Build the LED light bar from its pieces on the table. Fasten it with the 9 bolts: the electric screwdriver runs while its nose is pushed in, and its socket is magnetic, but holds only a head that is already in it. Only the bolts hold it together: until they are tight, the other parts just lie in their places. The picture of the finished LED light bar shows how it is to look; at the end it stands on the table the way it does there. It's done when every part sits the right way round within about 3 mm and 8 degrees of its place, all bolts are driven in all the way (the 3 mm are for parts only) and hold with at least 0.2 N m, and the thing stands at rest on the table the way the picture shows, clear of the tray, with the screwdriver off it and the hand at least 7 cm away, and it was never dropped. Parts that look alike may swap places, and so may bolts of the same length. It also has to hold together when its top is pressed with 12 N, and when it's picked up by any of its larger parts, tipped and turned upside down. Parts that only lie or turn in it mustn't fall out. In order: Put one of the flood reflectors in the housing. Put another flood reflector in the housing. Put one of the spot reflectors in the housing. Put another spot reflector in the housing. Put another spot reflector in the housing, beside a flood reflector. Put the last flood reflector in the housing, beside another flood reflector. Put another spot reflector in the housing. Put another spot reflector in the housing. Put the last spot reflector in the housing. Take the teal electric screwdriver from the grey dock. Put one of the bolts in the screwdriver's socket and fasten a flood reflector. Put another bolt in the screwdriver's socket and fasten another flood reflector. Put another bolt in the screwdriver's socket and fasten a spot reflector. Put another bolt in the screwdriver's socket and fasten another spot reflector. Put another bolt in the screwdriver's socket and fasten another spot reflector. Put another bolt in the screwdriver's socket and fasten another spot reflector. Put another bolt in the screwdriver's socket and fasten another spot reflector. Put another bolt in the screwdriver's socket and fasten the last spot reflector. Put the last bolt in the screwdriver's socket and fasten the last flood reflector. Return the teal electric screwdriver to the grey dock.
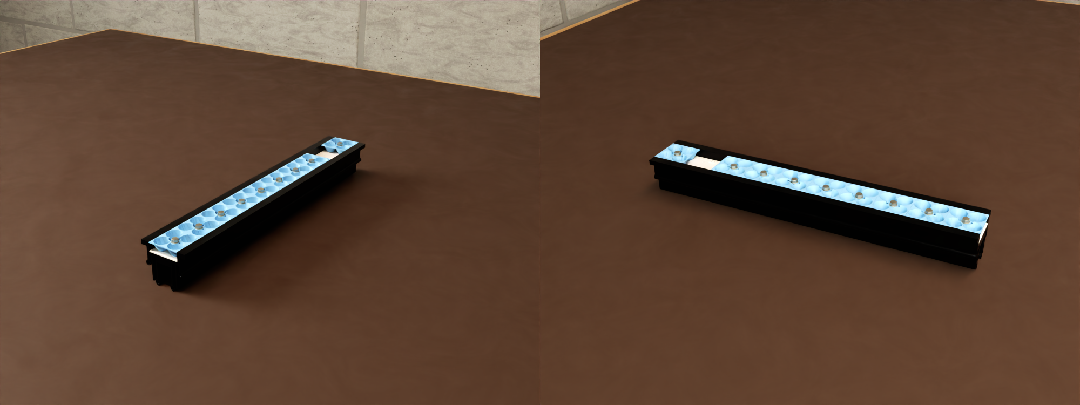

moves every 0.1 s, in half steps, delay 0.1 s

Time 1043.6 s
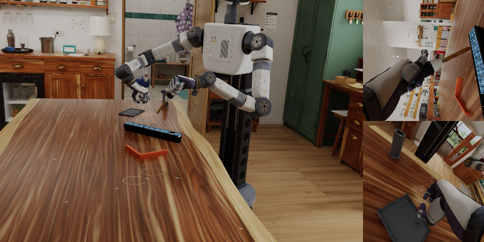C516 R449631781501600503599499516004t517533606i518561608m506544574r490540566l479539560e452570845 L492590671461551423587547487000t566404578i521468580m506474564r489475555l473472549e607609714

R496542525496482501500 L495476565514492512500e485510530
R498528511497490500500 L498482546509494509500e493502510
R500516503 L501492529506496505500e497502507
L500498514
R500502500
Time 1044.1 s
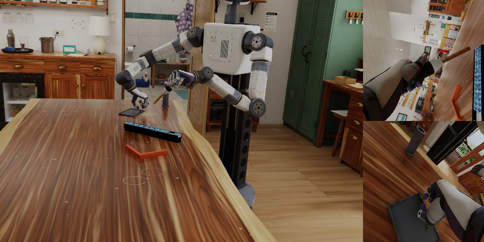C516 R448639785501600499596499528004t517533606i518561608m506544574r490540566l479539560e453571847 L492586684461554426583555496000t566404578i521468580m506474564r489475555l473472549e603613723

hold
L500498500501500502500
hold
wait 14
R501500502
R500500507
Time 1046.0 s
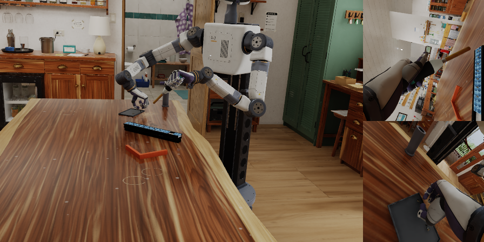C516 R448639785501600499596499527004t517533606i518561608m506544574r490540566l479539560e453571847 L491586684460554426583556496000t566404578i521468580m506474564r489475555l473472549e603613724

R501502512
R501504512
R500504510
R499502508
R500502507
